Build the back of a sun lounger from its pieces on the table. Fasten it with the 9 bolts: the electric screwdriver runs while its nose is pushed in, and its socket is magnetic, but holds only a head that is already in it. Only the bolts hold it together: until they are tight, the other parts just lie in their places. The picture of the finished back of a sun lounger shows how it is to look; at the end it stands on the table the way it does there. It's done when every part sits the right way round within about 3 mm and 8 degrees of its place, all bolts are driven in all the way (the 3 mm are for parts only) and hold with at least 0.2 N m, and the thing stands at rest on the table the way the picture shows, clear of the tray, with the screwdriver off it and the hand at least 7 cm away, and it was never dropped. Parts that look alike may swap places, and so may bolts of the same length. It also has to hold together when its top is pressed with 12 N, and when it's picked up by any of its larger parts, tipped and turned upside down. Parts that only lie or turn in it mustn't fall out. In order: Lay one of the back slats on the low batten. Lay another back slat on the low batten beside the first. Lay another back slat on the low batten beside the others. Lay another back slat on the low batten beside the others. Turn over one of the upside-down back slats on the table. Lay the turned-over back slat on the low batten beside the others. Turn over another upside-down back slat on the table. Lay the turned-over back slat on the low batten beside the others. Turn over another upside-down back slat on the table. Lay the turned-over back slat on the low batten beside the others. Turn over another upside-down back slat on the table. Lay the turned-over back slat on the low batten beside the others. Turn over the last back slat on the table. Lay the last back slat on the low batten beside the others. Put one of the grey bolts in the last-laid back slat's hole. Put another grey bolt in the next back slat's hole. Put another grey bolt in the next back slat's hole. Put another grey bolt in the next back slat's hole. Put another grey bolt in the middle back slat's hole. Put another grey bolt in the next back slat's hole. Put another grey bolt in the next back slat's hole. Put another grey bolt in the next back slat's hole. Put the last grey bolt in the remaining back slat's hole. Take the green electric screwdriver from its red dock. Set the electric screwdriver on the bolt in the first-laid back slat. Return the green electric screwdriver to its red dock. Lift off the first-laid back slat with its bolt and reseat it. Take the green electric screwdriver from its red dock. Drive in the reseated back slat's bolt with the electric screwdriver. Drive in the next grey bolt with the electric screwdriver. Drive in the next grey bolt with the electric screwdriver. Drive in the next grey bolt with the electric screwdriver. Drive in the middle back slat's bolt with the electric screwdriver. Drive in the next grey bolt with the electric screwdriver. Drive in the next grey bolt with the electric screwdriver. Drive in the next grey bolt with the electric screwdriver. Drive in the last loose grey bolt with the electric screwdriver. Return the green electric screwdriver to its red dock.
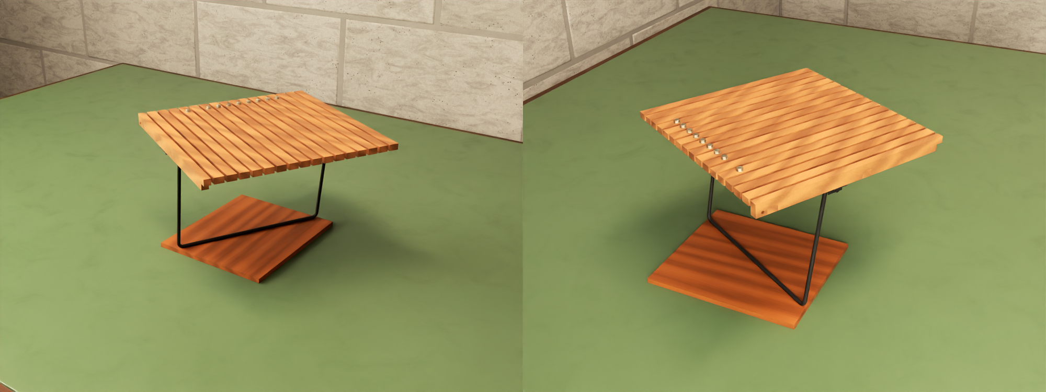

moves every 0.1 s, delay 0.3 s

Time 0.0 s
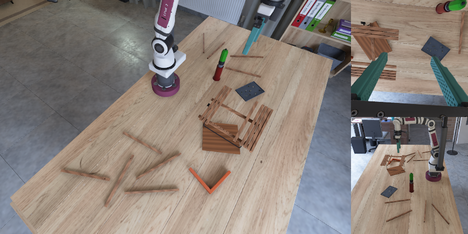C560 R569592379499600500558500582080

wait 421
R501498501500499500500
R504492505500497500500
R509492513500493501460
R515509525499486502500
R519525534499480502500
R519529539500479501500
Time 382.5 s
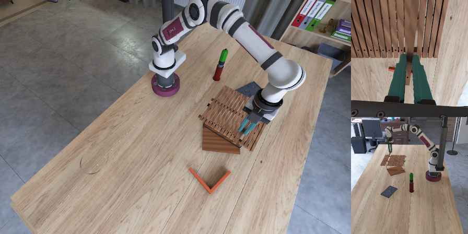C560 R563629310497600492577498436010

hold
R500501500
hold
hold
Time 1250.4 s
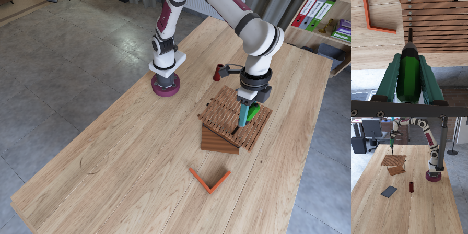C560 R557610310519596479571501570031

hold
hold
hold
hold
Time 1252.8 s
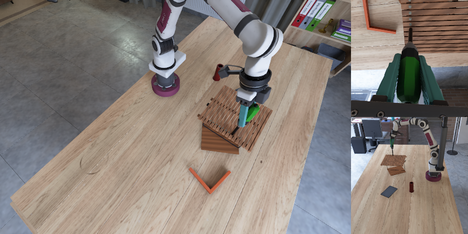C560 R557610310520596480571500570031

hold
hold
R500502500
R500499500
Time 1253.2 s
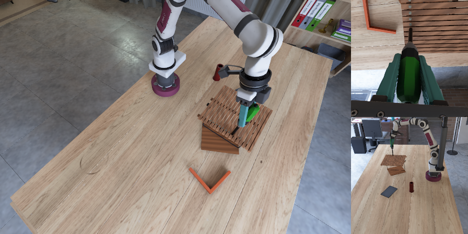C560 R557610310520596480571500570031

R498498498502500498500
R496500494505500495500
R493501491507500493500
R490502490509500491500
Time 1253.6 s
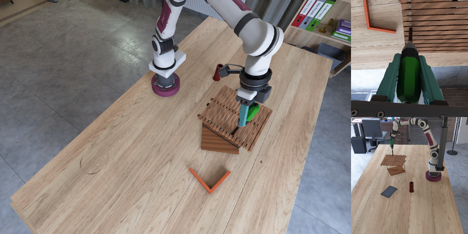C560 R556610310520596480571500570031

R489503489510500489500
R489504488510501489500
R490505489510501490500
R491505490509501491500
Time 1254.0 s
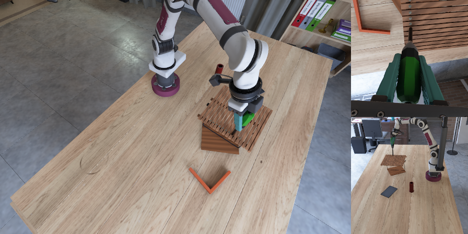C560 R553610306533594493569481570031

R492503492507500492500
R494500494504500495500
R498495497
R502491501498500502500
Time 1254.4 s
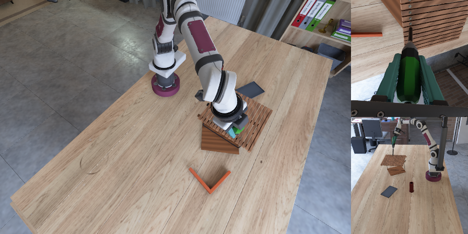C560 R548612301547588507565460564031

R508488503494500505500
R514488505492500508500
R518488505490500511500
R521489505489500511500
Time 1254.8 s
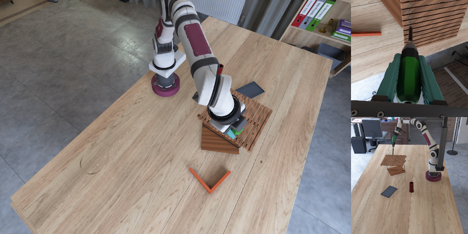C560 R548609301547588507565460565031

R521491505489500511500
R520495505490500510500
R516496504491500508500
R511497503493500505500
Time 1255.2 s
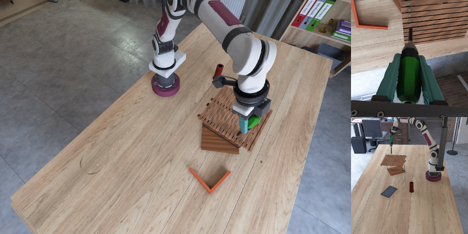C560 R556605303532594493570482569031

R507498502496500503500
R503499502498500502500
hold
hold
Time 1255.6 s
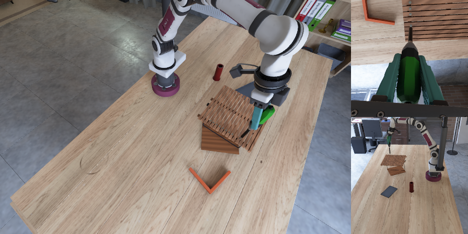C560 R563604304521596481571498570031

R500499500
hold
hold
hold
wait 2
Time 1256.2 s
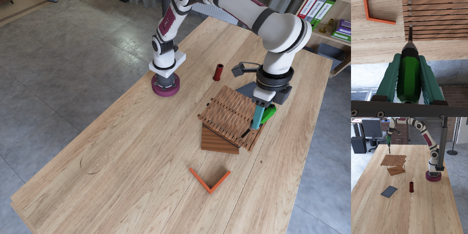C560 R563604305520596480571500570031

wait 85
R500501501
R500504501
R500505501
R499505501
R499503501
R499502500
hold
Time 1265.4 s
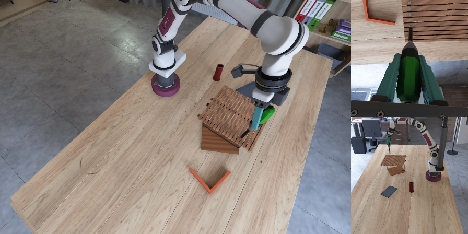C560 R563606305520596480571500570031

R500500500
hold
hold
hold
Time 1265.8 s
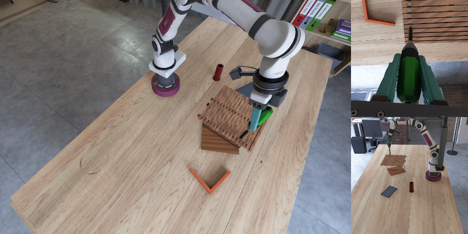C560 R563607305520596480571500570031

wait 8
R500500501
R499501501
R499502501
hold
R500501500
hold
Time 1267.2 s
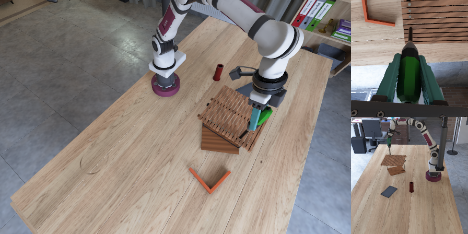C560 R563608305520596480571500570031

hold
hold
hold
hold
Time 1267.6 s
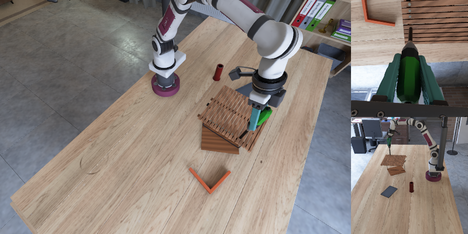C560 R563608305520596480571500570031

hold
hold
hold
hold
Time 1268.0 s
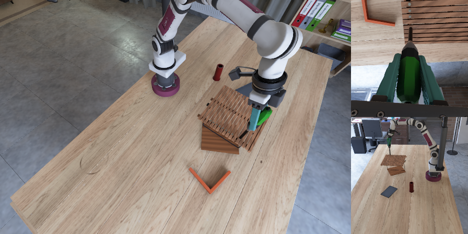C560 R563608305520596480571500570031

hold
R499500500
hold
R499500500
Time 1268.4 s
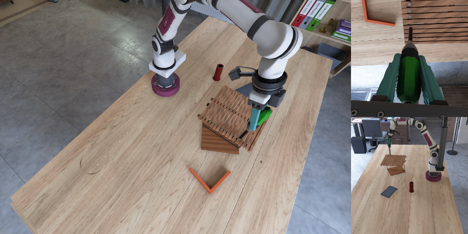C560 R563608305520596479571500570031

hold
R499502500
R499503501
R499503501
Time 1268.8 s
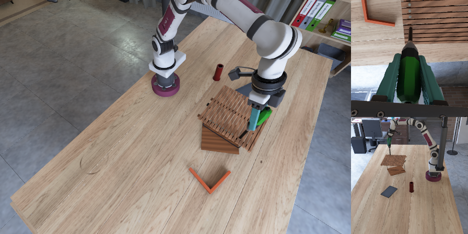C560 R562608305521596480571499570031

hold
hold
R499503500
R499504500
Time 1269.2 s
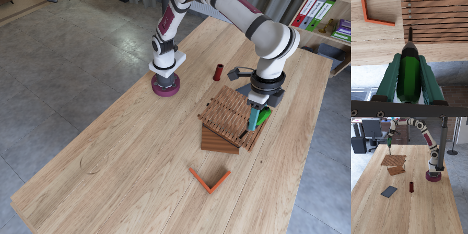C560 R562608305521596479571499570031

R499505500
R499505500
R499505500
R499505500
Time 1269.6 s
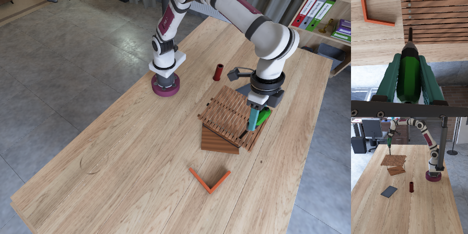C560 R562608305521596479571499570031

hold
R499505500
hold
hold
